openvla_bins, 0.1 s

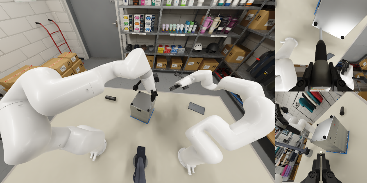R 300 -28 782, -89 45 -1, -2 0 100, 2. L 105 -1 583, 42 61 67, -3 -73 68, 34. Camera 1568, 0 -68 -73

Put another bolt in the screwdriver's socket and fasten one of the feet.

117 128 125 151 109 136 5 128 128 128 128 128 128 57
